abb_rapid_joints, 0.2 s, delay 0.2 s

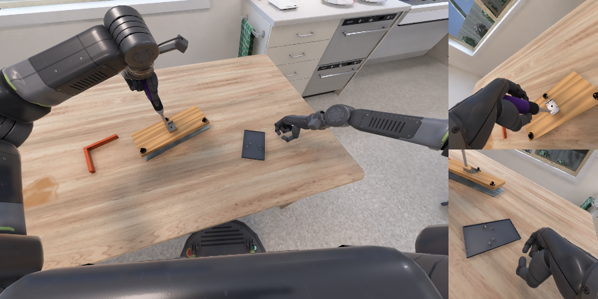R joints 97 66 -119 98 115 -25 -12, 482 -270 34, -13 28 -95, 87 49 2, 2, tips 17 35 106, 18 59 107, 6 43 74, -10 40 66, -22 39 60. L joints 94 38 -77 104 56 -109 85, 525 199 224, -9 7 -99, -86 -51 4, 23, tips 15 -27 124, 24 -65 125, 7 -64 125, -10 -43 56, -22 -42 51. Torso joints 241. Base. Head -3 53. Camera 110 -5 554, 53 -3 -85, -6 -100 0
T_ROB_R: MoveAbsJ [97.0,66.0,-119.0,98.2,115.0,-25.4,-12.1], vmax, fine, tool0;
T_ROB_R: g_MoveTo 1.6;
T_ROB_R: Set_thumb [17.5,34.5,106.4];
T_ROB_R: Set_index [18.3,59.0,107.4];
T_ROB_R: Set_middle [6.1,43.3,74.3];
T_ROB_R: Set_ring [-9.6,40.4,66.4];
T_ROB_R: Set_little [-21.6,39.4,59.9];
T_ROB_L: MoveAbsJ [94.1,37.8,-76.5,104.0,56.4,-109.0,85.0], vmax, fine, tool0;
T_ROB_L: g_MoveTo 22.8;
T_ROB_L: Set_thumb [15.3,-26.7,124.1];
T_ROB_L: Set_index [23.9,-65.2,125.2];
T_ROB_L: Set_middle [6.7,-63.9,125.1];
T_ROB_L: Set_ring [-10.3,-42.9,56.0];
T_ROB_L: Set_little [-21.7,-41.9,51.1];
Set_torso [240.5];
Set_base [0.0,0.0,0.0];
Set_head [-3.4,52.8];

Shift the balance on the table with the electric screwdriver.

T_ROB_R: g_MoveTo 1.2;
T_ROB_R: Set_thumb [17.5,34.6,106.4];
T_ROB_R: Set_index [18.1,59.1,107.3];
T_ROB_R: Set_middle [6.1,43.2,74.3];
T_ROB_R: Set_ring [-9.7,40.2,65.7];
T_ROB_R: Set_little [-21.5,39.4,59.5];
T_ROB_L: MoveAbsJ [94.1,37.7,-76.5,103.9,56.5,-109.1,84.9], vmax, fine, tool0;
T_ROB_L: g_MoveTo 7.9;
T_ROB_L: Set_thumb [18.3,-50.8,116.1];
T_ROB_L: Set_index [21.3,-49.2,120.1];
T_ROB_L: Set_middle [6.5,-58.7,123.1];
T_ROB_L: Set_ring [-10.3,-43.0,55.5];
T_ROB_L: Set_little [-21.3,-41.9,51.2];
